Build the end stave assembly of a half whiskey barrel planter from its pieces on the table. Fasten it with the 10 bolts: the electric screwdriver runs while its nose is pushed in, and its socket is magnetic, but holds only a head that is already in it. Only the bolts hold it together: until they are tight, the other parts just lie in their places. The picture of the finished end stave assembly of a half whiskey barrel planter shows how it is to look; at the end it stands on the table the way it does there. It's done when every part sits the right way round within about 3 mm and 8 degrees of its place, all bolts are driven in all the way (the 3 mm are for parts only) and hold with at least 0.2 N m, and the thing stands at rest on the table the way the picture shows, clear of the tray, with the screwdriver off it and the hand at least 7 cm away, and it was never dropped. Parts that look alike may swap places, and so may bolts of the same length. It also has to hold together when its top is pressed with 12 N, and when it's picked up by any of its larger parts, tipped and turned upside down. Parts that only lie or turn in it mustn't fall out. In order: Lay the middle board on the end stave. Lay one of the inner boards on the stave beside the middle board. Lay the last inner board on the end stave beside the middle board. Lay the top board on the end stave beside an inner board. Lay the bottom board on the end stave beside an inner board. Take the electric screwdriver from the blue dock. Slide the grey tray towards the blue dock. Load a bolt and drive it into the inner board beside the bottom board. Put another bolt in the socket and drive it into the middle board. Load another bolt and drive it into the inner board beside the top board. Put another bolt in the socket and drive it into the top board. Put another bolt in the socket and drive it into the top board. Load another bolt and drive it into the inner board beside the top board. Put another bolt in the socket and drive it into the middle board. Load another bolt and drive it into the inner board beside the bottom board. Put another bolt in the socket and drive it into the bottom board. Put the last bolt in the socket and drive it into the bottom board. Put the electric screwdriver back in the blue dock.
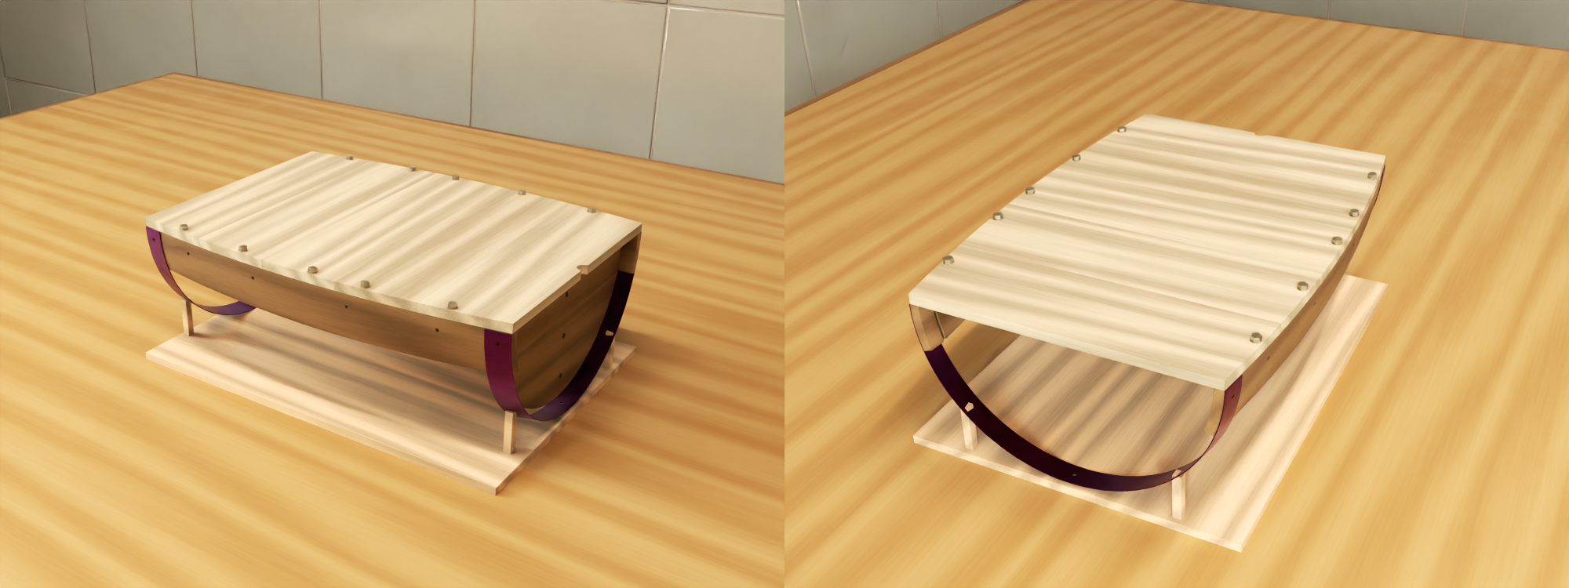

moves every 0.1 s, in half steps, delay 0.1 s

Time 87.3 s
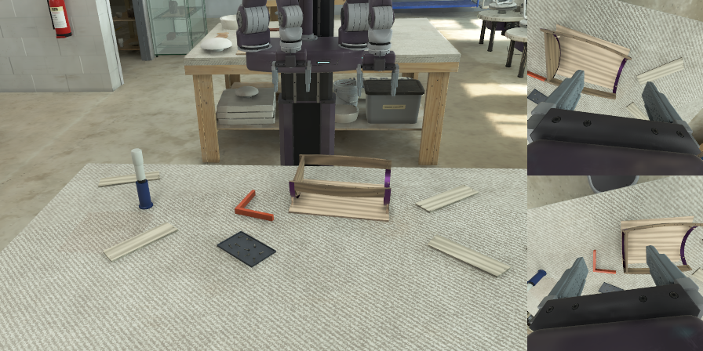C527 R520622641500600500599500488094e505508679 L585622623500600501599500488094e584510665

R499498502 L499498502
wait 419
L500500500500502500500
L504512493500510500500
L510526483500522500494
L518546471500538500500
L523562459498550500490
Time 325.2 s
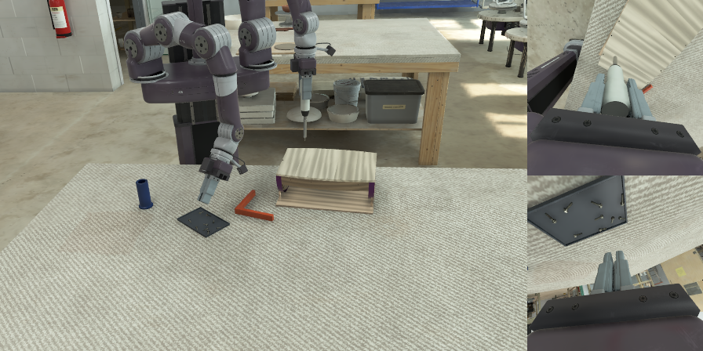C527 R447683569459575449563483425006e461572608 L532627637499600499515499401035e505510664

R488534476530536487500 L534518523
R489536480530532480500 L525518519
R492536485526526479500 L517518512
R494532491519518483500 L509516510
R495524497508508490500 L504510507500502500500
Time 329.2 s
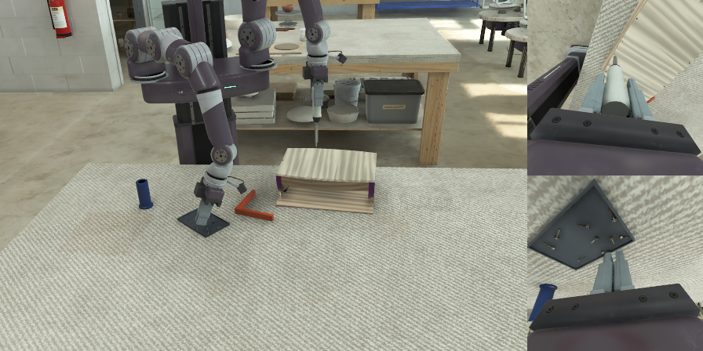C527 R445696562462592487534501406006e449580593 L541634642499600500514500401035e516514661

hold
hold
hold
hold
hold
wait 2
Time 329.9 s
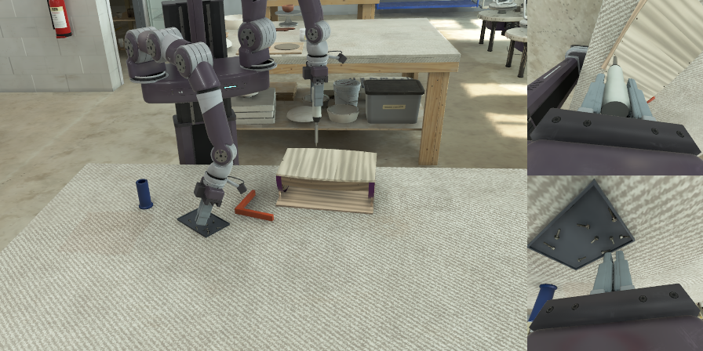C527 R445696562463592487534501406006e449580593 L541634642499600500514500401035e516514661

R499504502500496500500 L499500502
R499512502500490500500 L503506505
R498520500500490500500 L503508505
R500524500498492499500 L500506502
R498520500498494499500 L498504500
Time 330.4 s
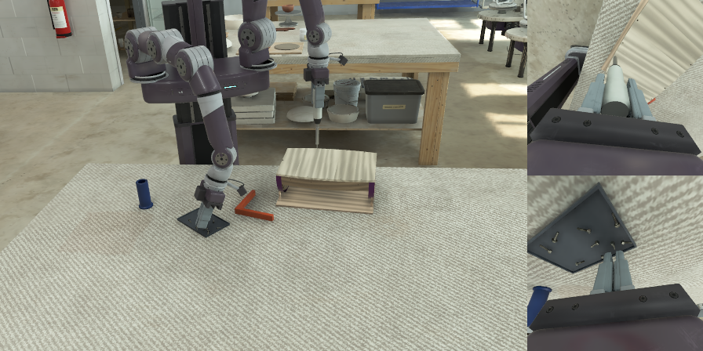C527 R445700562463592485540501408006e449583593 L542636643499600500514500401035e518515660

R498514500 L496502501
R498508500 L497500503
L497502503
hold
hold
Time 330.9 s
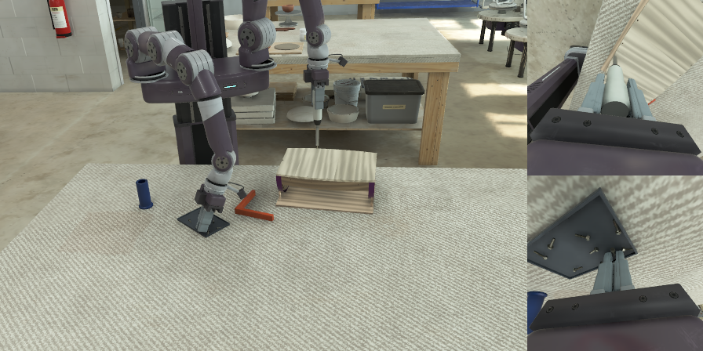C527 R445703562464592483542500409006e450586593 L541637643499600499514500401035e519516659

hold
hold
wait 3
R499500502
R499498502
hold
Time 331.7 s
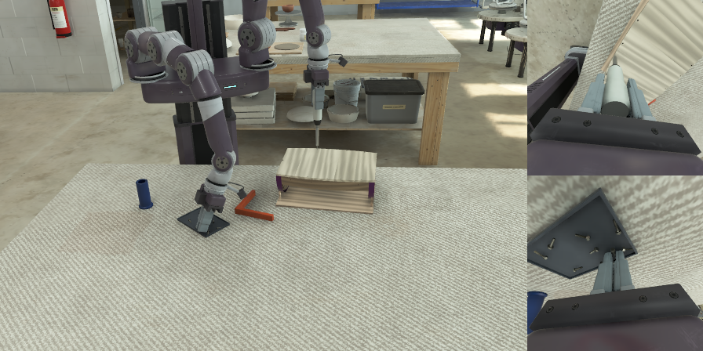C527 R445703562464592484542500409006e450586593 L541637643499600500514500401035e519516659

R498496500
L499496502500500498500
hold
hold
hold
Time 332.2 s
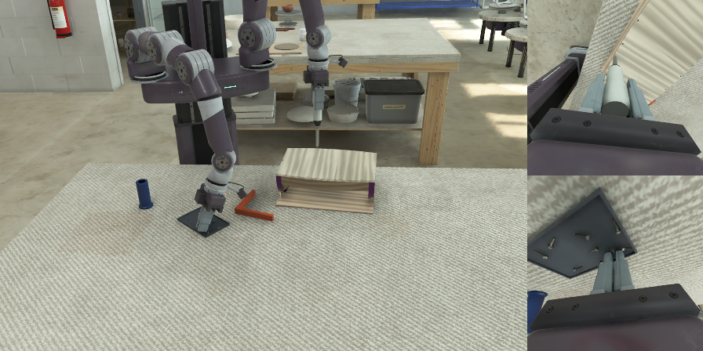C527 R445702562464592484542500409006e450585593 L541638643499600500514500401035e519516659

hold
R499500502
hold
hold
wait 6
R498500500500500500497
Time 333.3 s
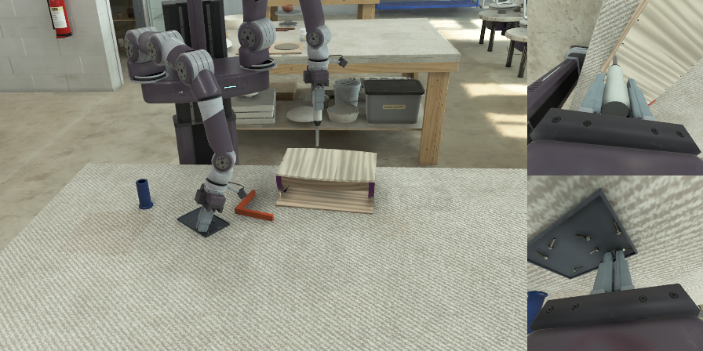C527 R445703562464592484542500409006e450586593 L541638643499600500514500401035e519516659

L498500500
L498502500
L499504502
L499508502
L498508500
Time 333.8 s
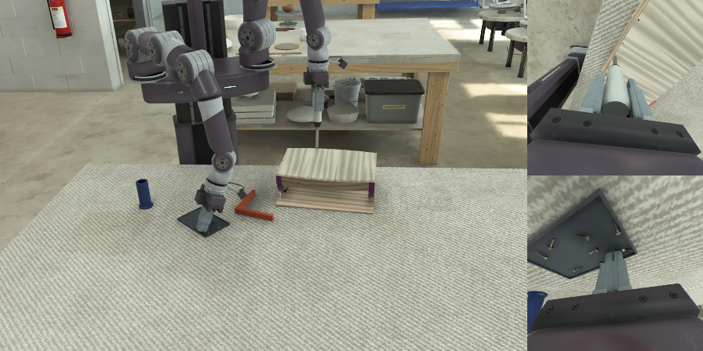C527 R445703562464592484542500409002e450586593 L541639643499600500514500401035e520517658

L498506500
L499506502
L499506502
hold
hold
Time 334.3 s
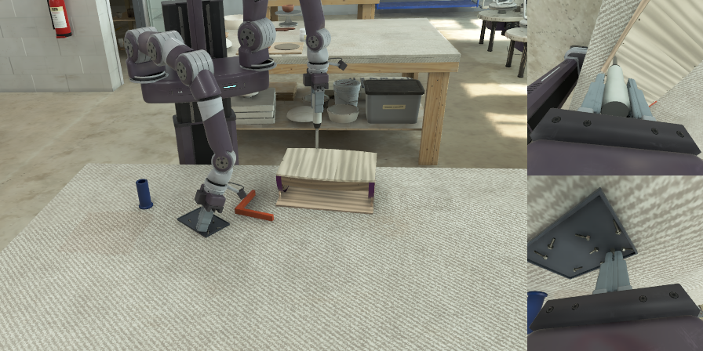C527 R445703562464592484542500409002e450586593 L541640643499600500514500401035e521518658

hold
hold
L500504502
hold
R499496502
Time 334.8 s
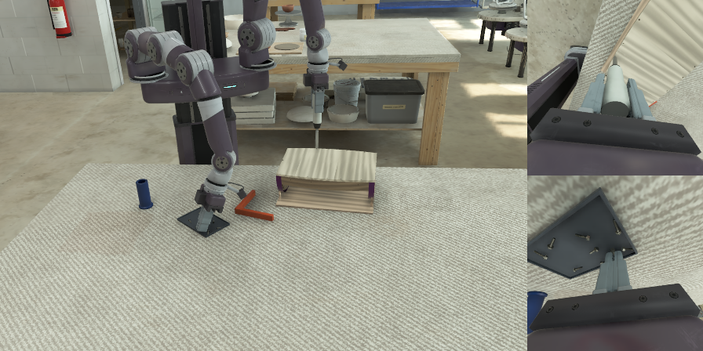C527 R445703562464592484542500409002e450586593 L541640643499600500514500401035e521518658

R499492502 L499506502
R503478503495496503500
R505464505490490509500
R507456513483480514500 L499504502500500498500
R513454518473472517500
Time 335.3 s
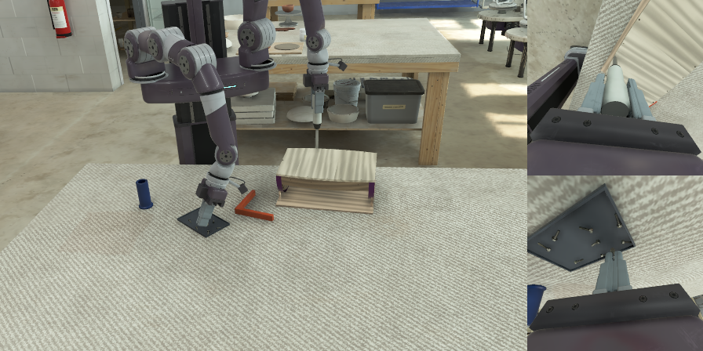C527 R446697563461589477547497412002e452582595 L541641643499600500514500401035e521518657

R515456521470468511500
R518462524470466505500
R519468528475466498500
R520470530479468491500 L499504502
R520474530487472481500
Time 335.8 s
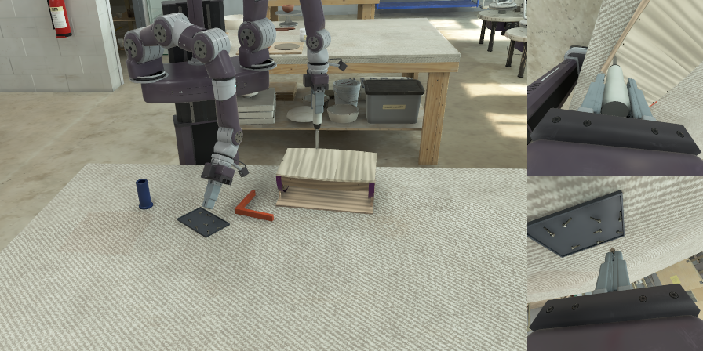C527 R451686569470577443572479434002e460574608 L541641643499600500514500401035e521518657

R520480532493476471500 L499504502
R518482533501482463500
R518484533508488457500 L498506500
R519488535517496453500
R519492537524504447500
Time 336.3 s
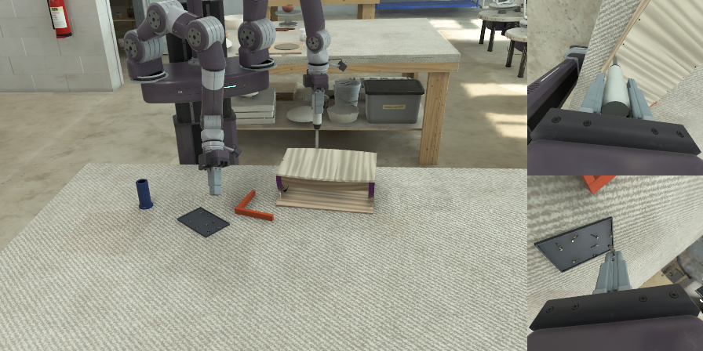C527 R457681579507580440571454447002e457567612 L541641643499600500514500401035e521518657

R517494537531510443500
R520494538539514441500 L500504502
R522494540545516440500
R523496542551518440500e446516445
R523496544558520441500
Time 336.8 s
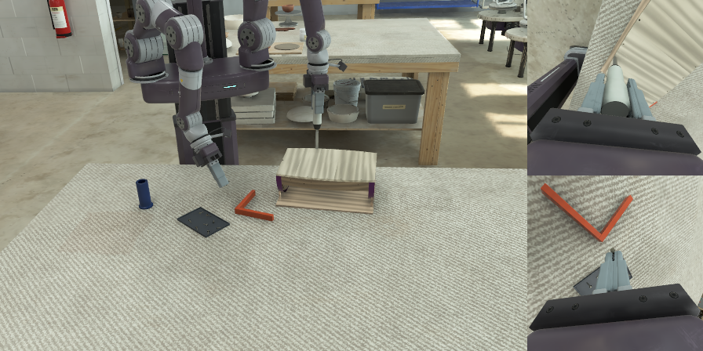C527 R464680590547581465534447422002e443564605 L541641643499600500514500401035e522518657

R525494543560518442500
R527492543561512444500
R525492543560506448500 L499504502
R518492533548502461500
R511494520531500476500
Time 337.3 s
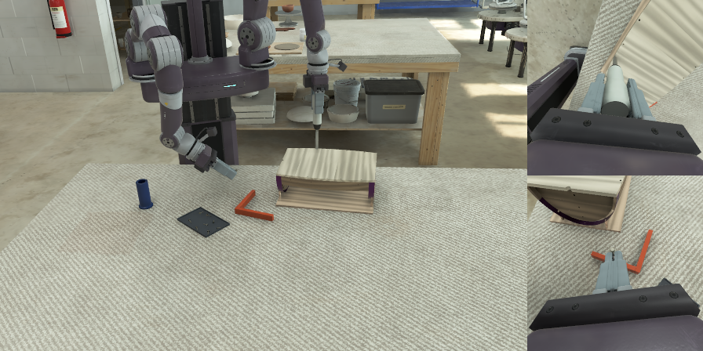C527 R471678603580560499505490401002e430575592 L541641643500600500514500401035e522518657

R506496509515498486500
L499504502500500500490
L499504502500500500490
L499504502500502498490
L499504502500502498490
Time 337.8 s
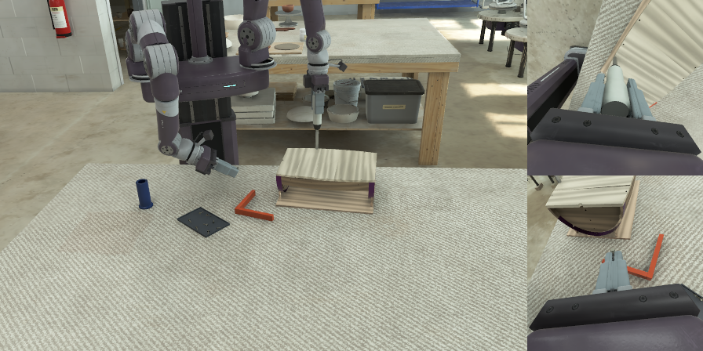C527 R472677605585552505506500400002e427579589 L541641643499600500515500401035e522518657

L499502502
hold
hold
hold
hold
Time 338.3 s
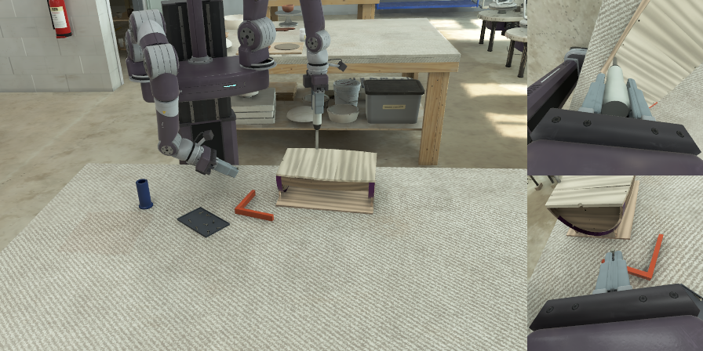C527 R472677604585552505506500400002e427579589 L541641643500600500514500401034e522518657

hold
hold
hold
L499504502500498500490
L497504503500500500490
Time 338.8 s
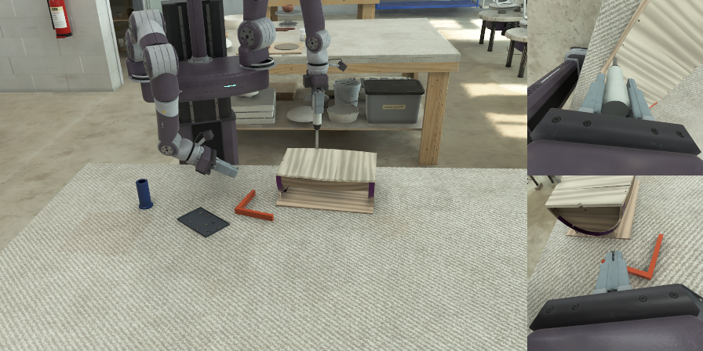C527 R472677604585552505506500400002e427579589 L541641643500600500514500401034e522518657

L497504503500500500490
hold
L499504502500498500500
L499504502500494500500
L499494502500492498500
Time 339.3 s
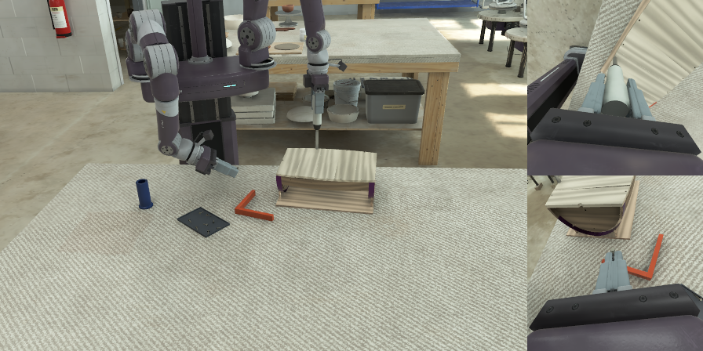C527 R472677604585552505506500400002e427579589 L541641643499600500516500401034e522518657

L499478502
L499464502
L499448502
L497456503
hold
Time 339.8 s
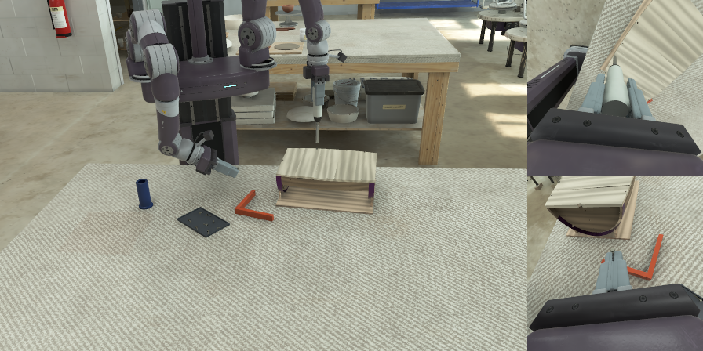C527 R472677604585552505506500400002e427579589 L542633643500600500518499402034e516514661

L498494500
hold
hold
hold
L497496503500500500500
hold
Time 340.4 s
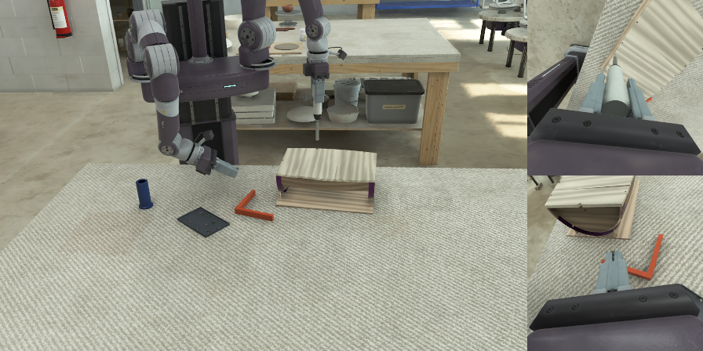C527 R472677604585552505506500400002e427579589 L541632643500600500518500402034e515512662

hold
hold
L499498502
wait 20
L498496500
L491488498
L482478494500502500500
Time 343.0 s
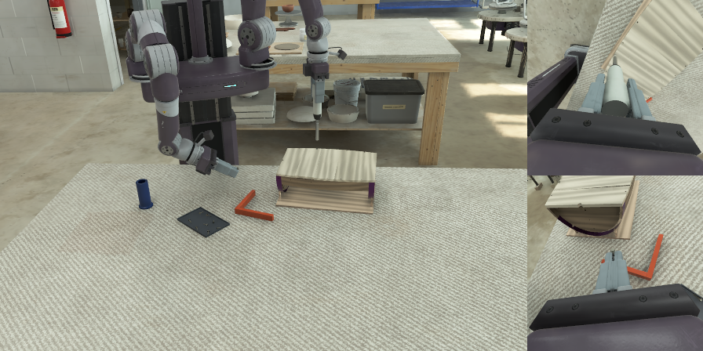C527 R472677604585552505506500400002e427579589 L541632643500600500518500402034e515512662

L460466481
L439458468500504502500
L422460459500506502500
L411470454499506502500
L408478452499504502500
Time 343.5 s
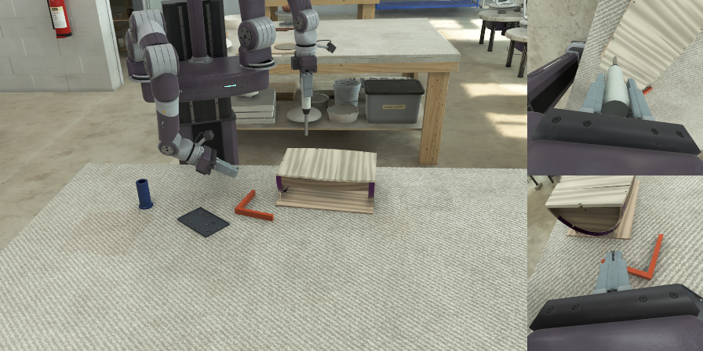C527 R472677604585552505506500400002e427579589 L529623636501600501515501401034e503508665

L410484452499504502500
L410490452499506502500
L410494452499506502500
L410500452499504504500
L408506450499504504500
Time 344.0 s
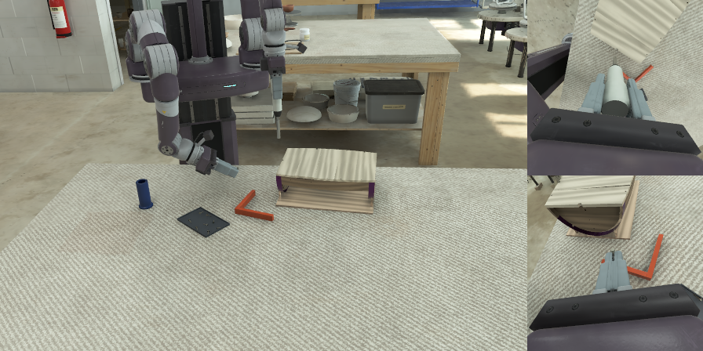C527 R472677604585552505506500400002e427579589 L505620622502600501510501401034e495507663

L408510450499506502500
L411516454499506502500
L420522460499504504500
L434526465499504502500
L450528473
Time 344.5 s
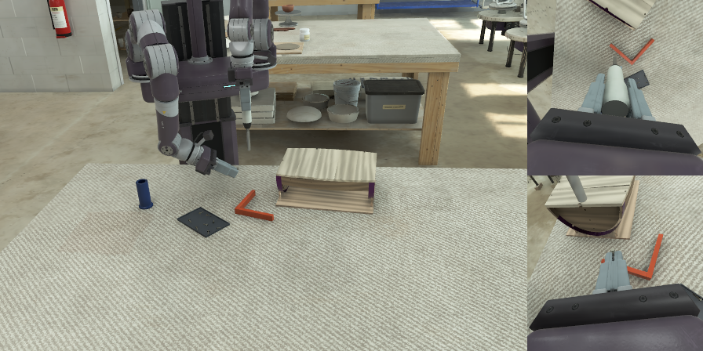C527 R472677604585552505506500400002e427579589 L481624609501600501506501400034e488511650

L465526484499502502500
L482520492
L493512498
L499504502
L499500502
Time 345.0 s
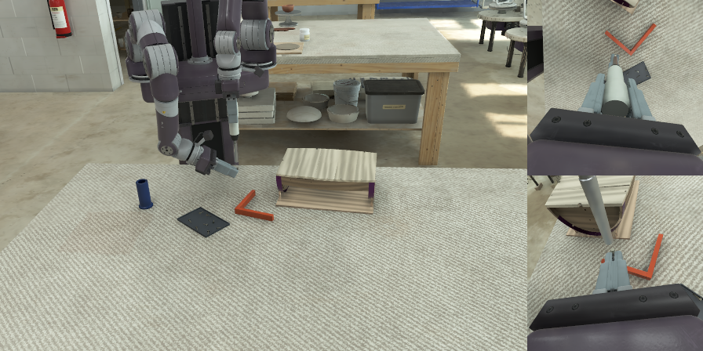C527 R472677604585552505506500400002e427579589 L473631604500600500504500400034e483516642

hold
hold
hold
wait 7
L502502501500504500500
L504512501500510500500
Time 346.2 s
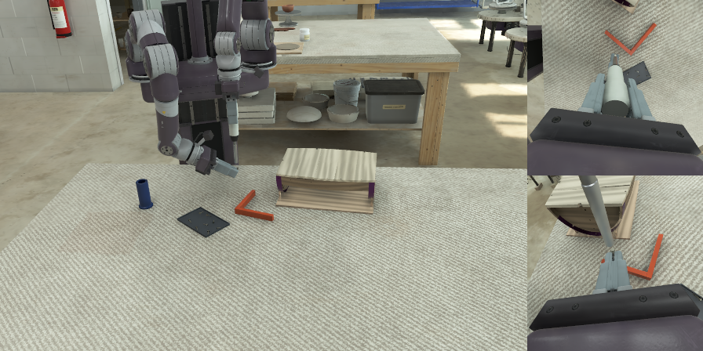C527 R472677604585552505506500400002e427579589 L473632604500600500504500400034e483516641

L502516501500510500500
L500512502
R499498502 L499506502
L499504502
L499502504500496500500
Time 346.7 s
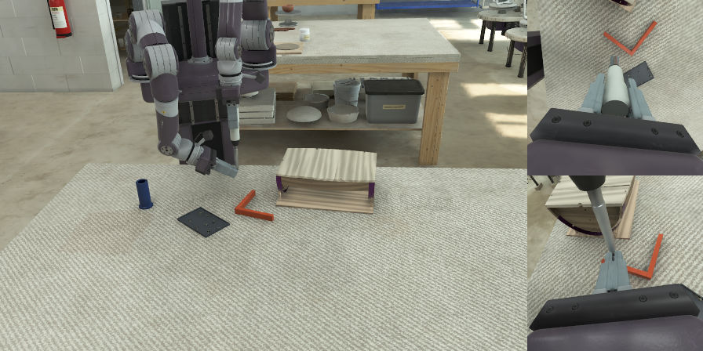C527 R472677604585552505506500400002e427579589 L473635604500600501499501400034e482518639

L499500504500492500500
L499498502500492500500
L500498500500494500500
L502498500500496500500
L502498501498496500500
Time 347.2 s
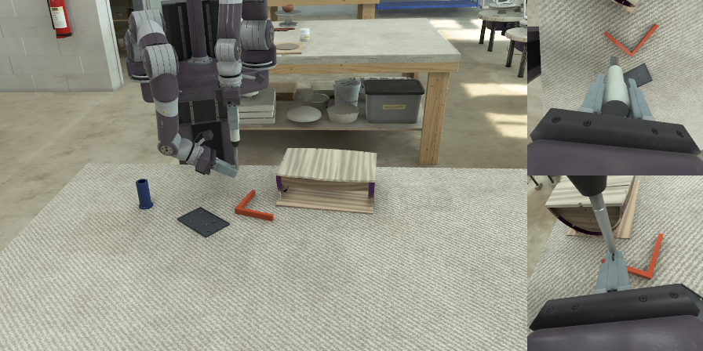C527 R472677604585552505506500400002e427579589 L473636604500600501504501400034e482519638

L503498503498496500500
L501498504
L499498504500498498500
L497498503500496498500
L496498501
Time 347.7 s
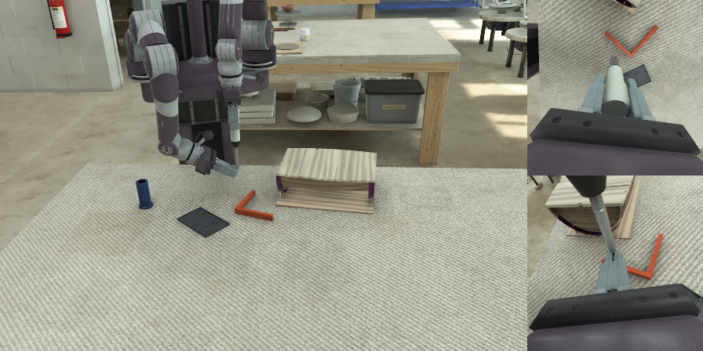C527 R472677604585552505506500400002e427579589 L473636604500600500508500400034e482519638

L498498499500498500500
L500498498500500502490
L502498500499504502490
L502498501498508500490
L501498504498506500490
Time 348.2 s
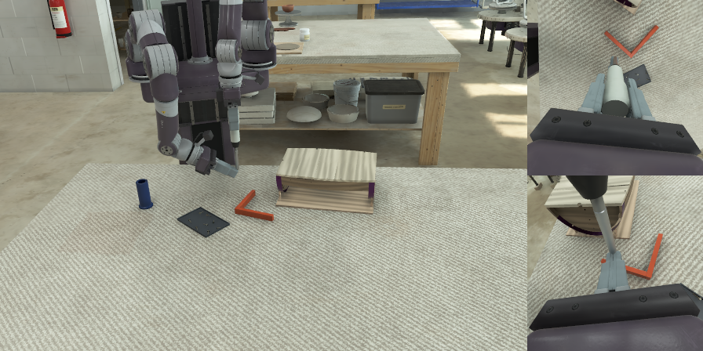C527 R472677604585552505506500400000e427579589 L473637604500600501507501400034e482519638

L499498504498504500500
hold
hold
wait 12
R500498502500500500506
hold
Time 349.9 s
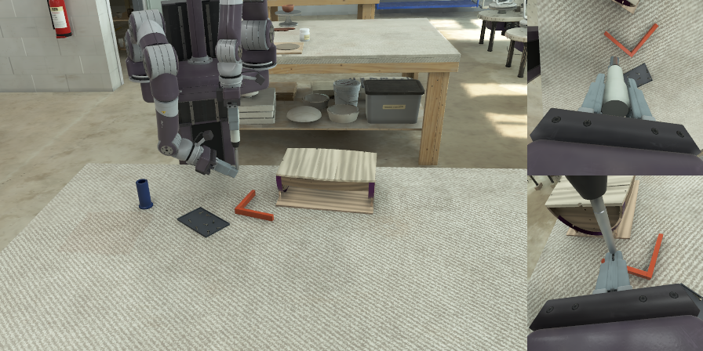C527 R472677604585552505506500400002e427579589 L473637604500600500504500400034e482519638

hold
hold
R496498501 L500494502
R488498501498500500500 L503488503
R475500498490494500500 L508480506
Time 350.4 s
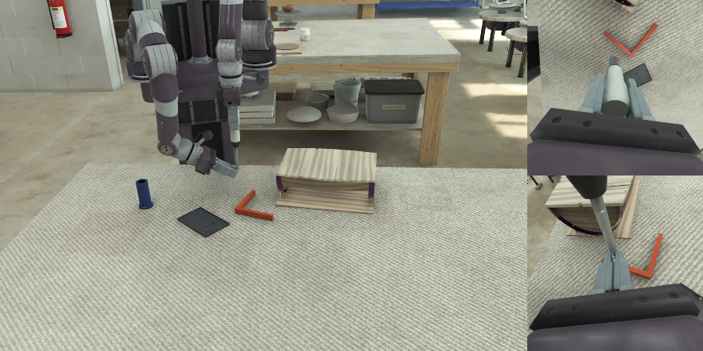C527 R471677604585552505506500400005e427579589 L473636604500600500504500400034e482519638

R463502492471478501500 L522468513500498500500
R458502488453460501500 L540460521
R461504483437448503500 L557462529501498498500
R466504479426440501500 L568466535501498498500
R472504480426436501500 L574474535500496500500
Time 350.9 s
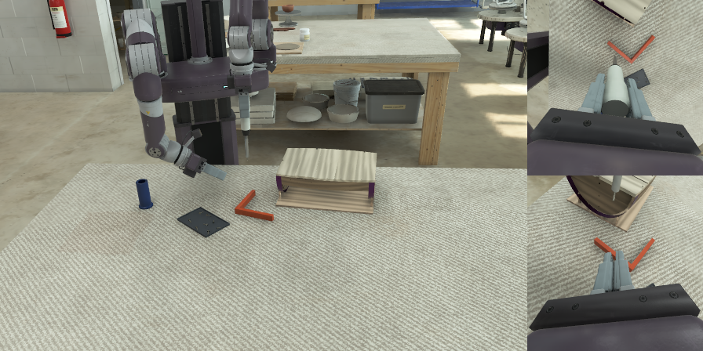C527 R461678601582556510537461416005e416578586 L484628609500600500505500400034e488513646

R474504479428434501500 L575480537
R476502479430432501500 L575484539501498498500
R479502482433430502500 L575486539501498498500
R484504483435428502500 L575488539501498498500
R486506485438426501500 L577492539501496498500
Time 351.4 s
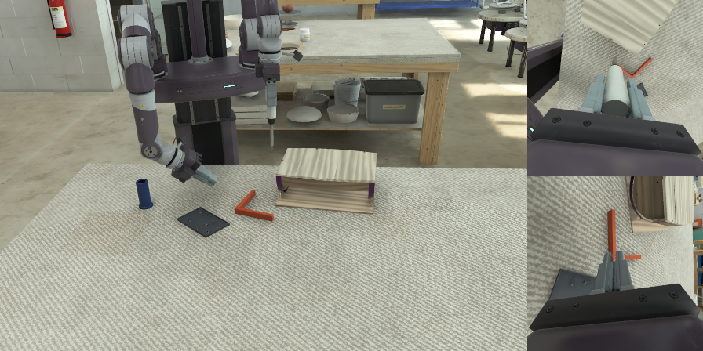C527 R455679595572566519568427494005e412573586 L504623619498600500508500400034e496509657

R487508487440424500500 L577496539
R487510489442422498500 L577498539500498498500
R488512493446422497500 L577500539499498496500
R486514495448418496500 L577504539501496498500
R485516499450416496500 L575508539
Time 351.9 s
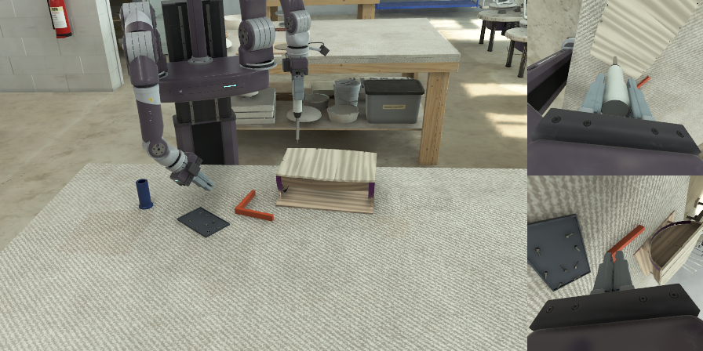C527 R451683592557578527537446576005e415570588 L526623629499600499511499401034e503509661

R487518499453416495500 L573512538501498498500
R487522499458414496500 L571516536
R484524502460414495500 L564518534501498498500
R484526504462414495500 L552518527501496498500
R486528503468418493500e520518516 L538520522
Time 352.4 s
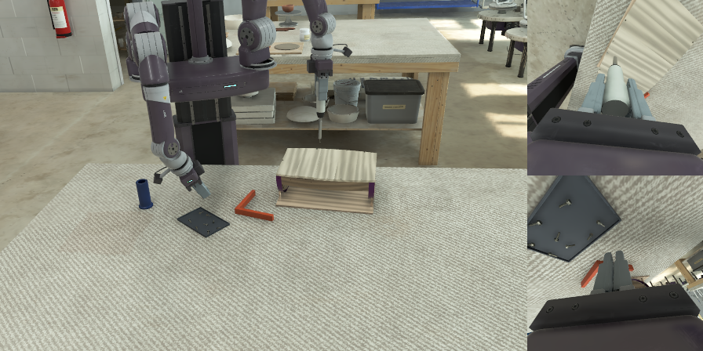C527 R447689591536588531460485590005e420571589 L545628638499600500513500401034e514512660

R486530503476434495500 L525520517e533512492
R488528503485456497500 L515516513
R494522501491480498500 L508512506
R499514502 L500508502
R499502502 L499500502
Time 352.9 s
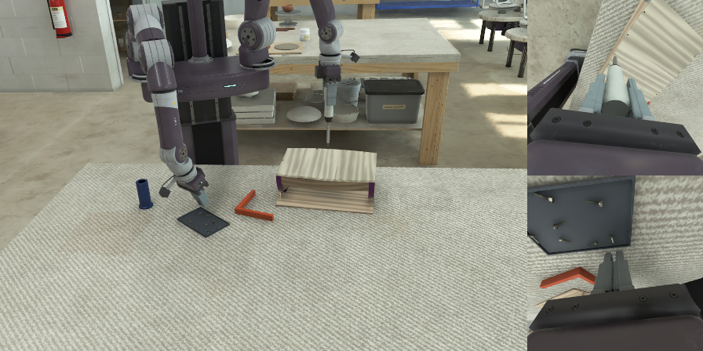C527 R445697592526592530424500565005e423577591 L551634640499600500514500401034e522515659

R497500503
R499498502500500500500
R498498500
L498496500
hold
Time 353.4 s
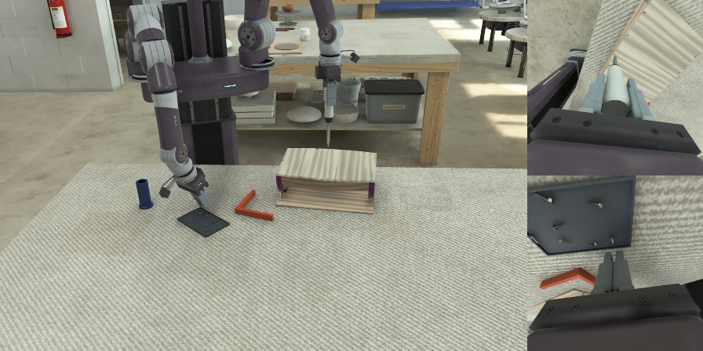C527 R445697592526592530424500565005e424577591 L551634641500600500514500401034e523515658

hold
hold
hold
hold
hold
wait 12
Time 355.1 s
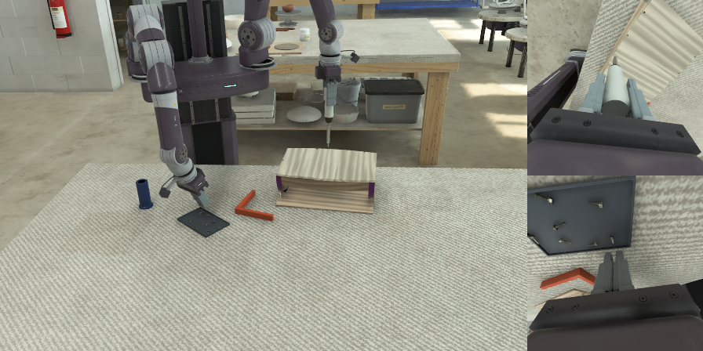C527 R445697592526592530424500565005e424577591 L551634641500600500514500401034e522515658

hold
hold
hold
hold
hold
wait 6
